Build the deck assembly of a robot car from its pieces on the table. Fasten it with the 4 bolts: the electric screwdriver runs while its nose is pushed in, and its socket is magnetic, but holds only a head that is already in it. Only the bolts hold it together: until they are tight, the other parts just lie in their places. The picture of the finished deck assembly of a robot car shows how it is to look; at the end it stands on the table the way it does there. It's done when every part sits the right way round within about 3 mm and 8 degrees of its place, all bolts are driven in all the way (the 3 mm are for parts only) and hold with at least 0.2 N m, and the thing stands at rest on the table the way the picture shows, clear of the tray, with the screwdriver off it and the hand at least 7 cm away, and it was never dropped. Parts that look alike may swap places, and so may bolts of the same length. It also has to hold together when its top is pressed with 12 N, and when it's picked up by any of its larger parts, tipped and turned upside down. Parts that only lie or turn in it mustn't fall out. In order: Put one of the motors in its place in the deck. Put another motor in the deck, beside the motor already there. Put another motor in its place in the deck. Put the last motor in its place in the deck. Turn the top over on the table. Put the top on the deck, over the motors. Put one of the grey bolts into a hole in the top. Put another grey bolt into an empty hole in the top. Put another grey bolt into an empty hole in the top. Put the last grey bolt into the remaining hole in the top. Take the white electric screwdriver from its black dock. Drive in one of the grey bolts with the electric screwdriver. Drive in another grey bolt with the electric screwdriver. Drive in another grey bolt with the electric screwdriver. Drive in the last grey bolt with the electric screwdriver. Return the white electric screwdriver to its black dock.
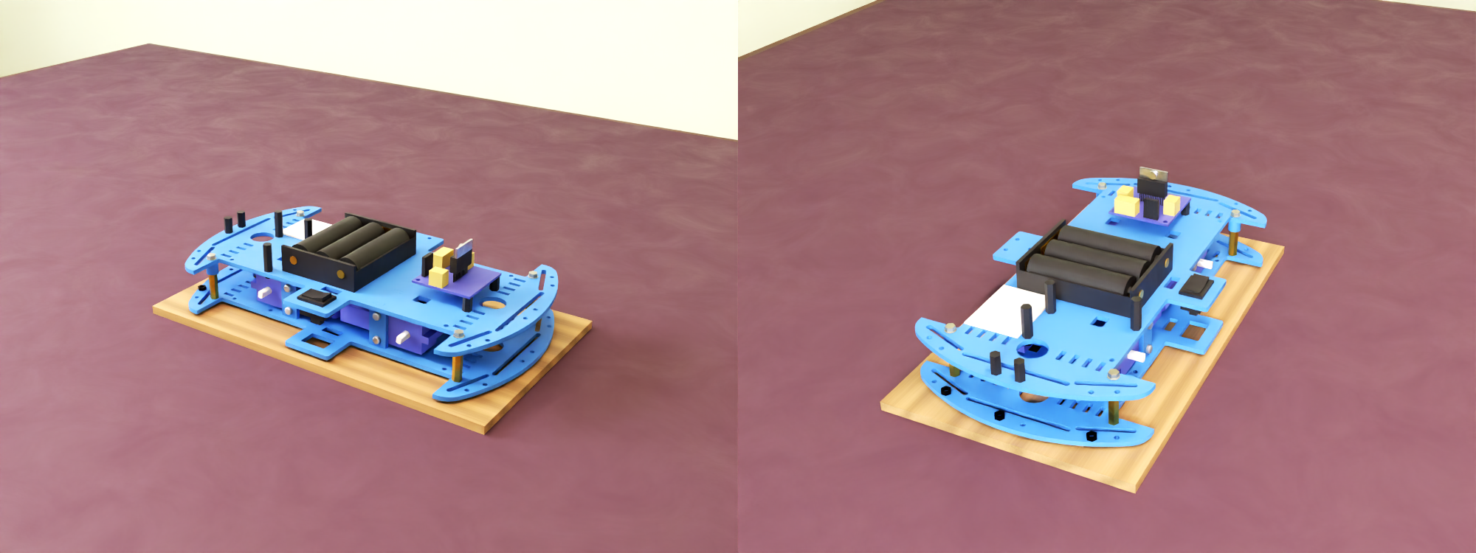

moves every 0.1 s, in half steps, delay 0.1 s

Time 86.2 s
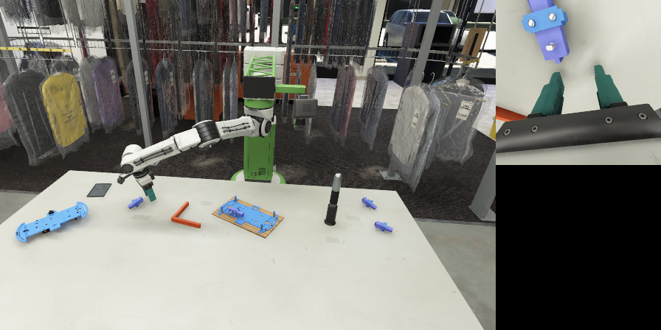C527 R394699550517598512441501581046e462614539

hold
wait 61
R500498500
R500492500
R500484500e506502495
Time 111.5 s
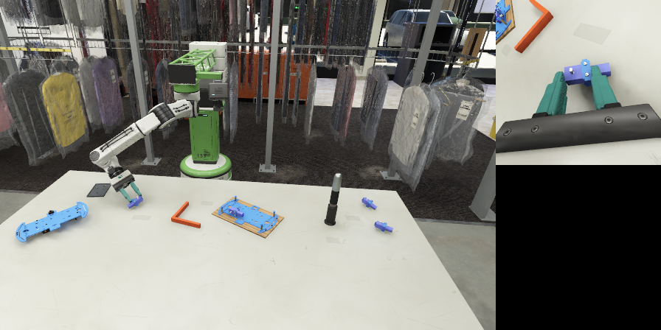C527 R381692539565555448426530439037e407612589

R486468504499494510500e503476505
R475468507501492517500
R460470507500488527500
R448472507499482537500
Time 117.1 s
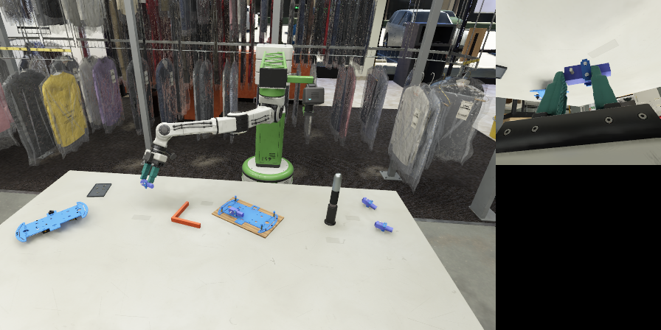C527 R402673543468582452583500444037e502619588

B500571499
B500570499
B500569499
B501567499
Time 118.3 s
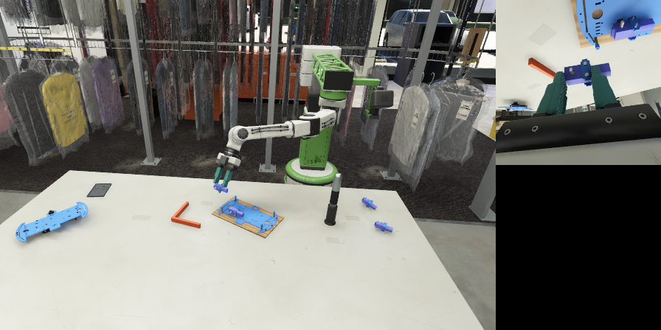C527 R482673537467582453582500443037e580619580

B500533500
B500528499
B500524499
B500519500
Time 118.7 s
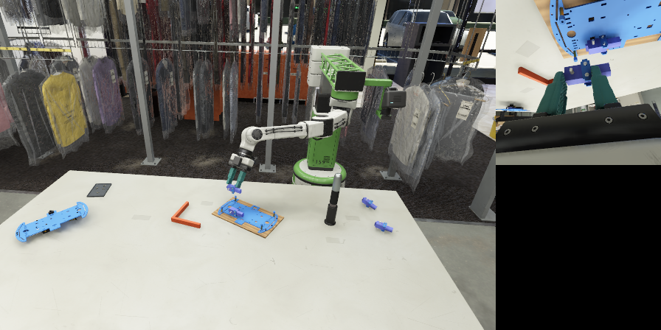C527 R493673536467582453582500443037e592619579

B500513500
B500508500
hold
hold
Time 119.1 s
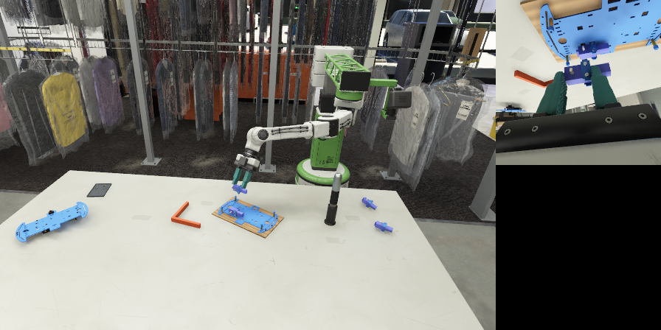C527 R496673535467582453582500443037e596619579

hold
hold
hold
hold
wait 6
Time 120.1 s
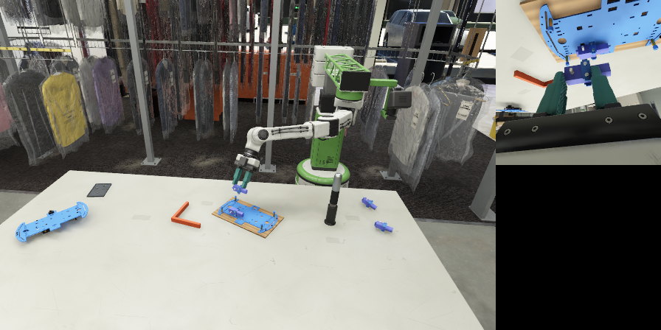C527 R496673535468582453582500443037e596619579

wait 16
R502500501
R504506499
R509510499
R511516497
R511520497500498500500
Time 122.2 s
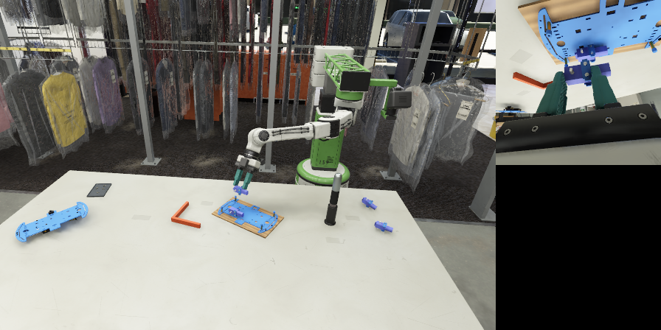C527 R498676535468582453582500443037e598620578

R511528497
R511530499
R513532500
R511528499
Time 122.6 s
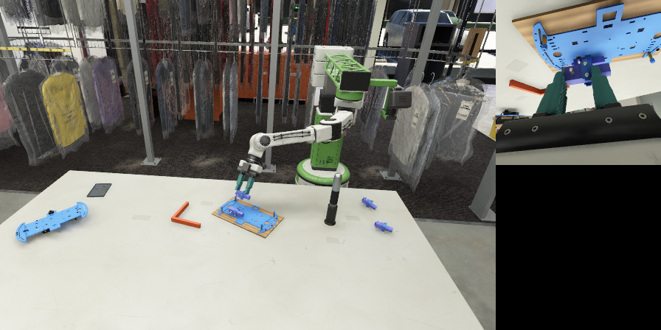C527 R500682535468582452583500444037e600623576

R509524499
R504518501
R502512501
R500508500
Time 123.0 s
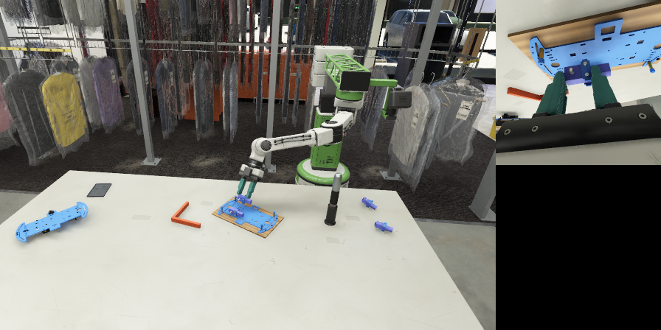C527 R501686534468582453583500444037e601625576

hold
hold
R500498500
hold
hold
R500498500
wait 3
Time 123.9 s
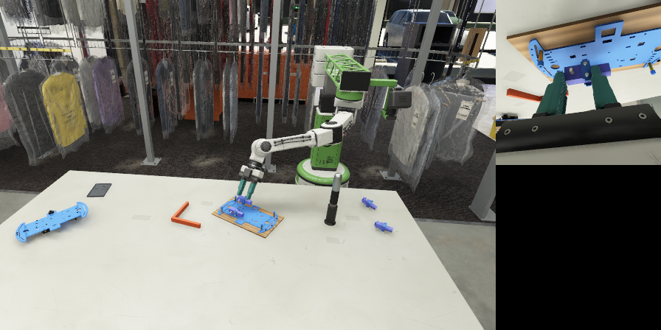C527 R501687534468582453583500444037e600625576

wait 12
R500500500498498501500
R501504502493500502500e502490499
R503508503487502502500
R503512503480502502500
R503516505476500503500
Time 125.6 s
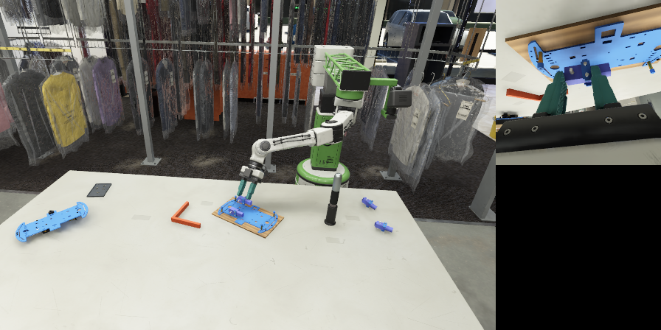C527 R501688535467578447582497443037e601624576

R501514504476500503500
R501514502480500502500
R501512502485498502500
R499508502489500501500e492496506
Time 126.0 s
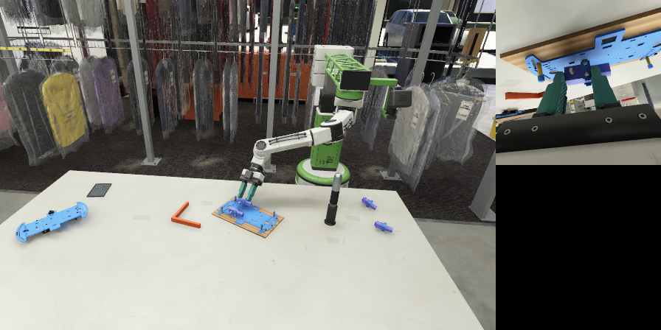C527 R502691535465568435583490445037e600623576

R499506502496500501500
R500504500
hold
hold
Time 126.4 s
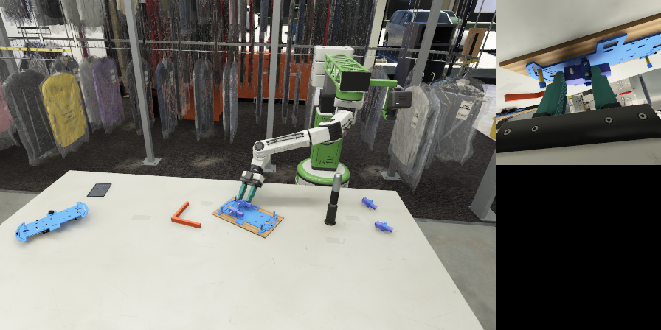C527 R502693535465566433583488445037e599623577

R499500502
R499502504
hold
R501502504
